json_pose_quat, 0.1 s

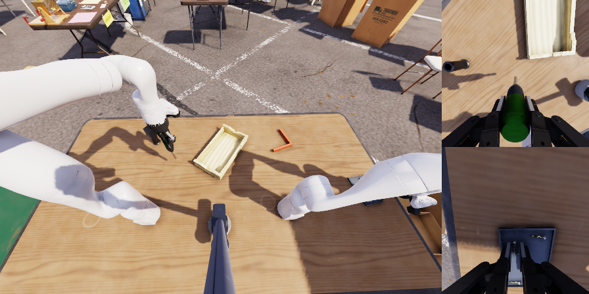R 102 -784 798, 7 1 -100, -14 99 0, 12. L 301 213 1027, 1 1 -100, -65 -76 -1, 32. Camera -90 -2 1573, 54 -2 -84, -3 -100 0
{"right": {"position": [0.102, -0.784, 0.798], "rotation": [0.037, -0.072, 0.997, 0.003], "gripper": 0.012}, "left": {"position": [0.301, 0.213, 1.027], "rotation": [0.004, -0.939, 0.344, -0.002], "gripper": 0.032}}

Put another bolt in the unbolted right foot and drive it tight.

{"right": {"position": [0.100, -0.785, 0.801], "rotation": [0.132, -0.072, 0.989, 0.011]}, "left": {"position": [0.301, 0.213, 1.028], "gripper": 0.000}}
